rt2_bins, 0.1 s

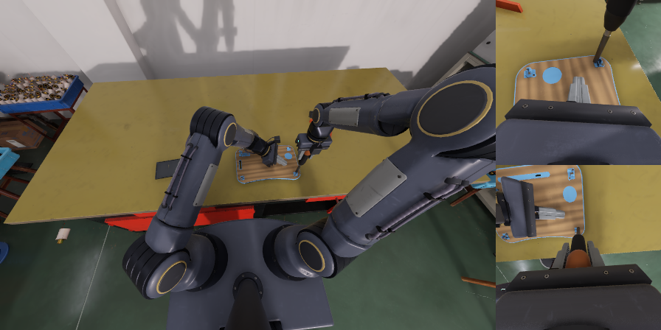R 394 -273 156, 2 0 -100, 0 -100 0, 34. L 446 -221 26, -20 -75 -63, -97 26 0, 0. Base. Camera 39 -7 718, 51 -4 -86, -9 -100 0

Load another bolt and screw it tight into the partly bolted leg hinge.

0 128 128 128 128 128 128 199 128 128 128 128 128 128 245 128 128 128
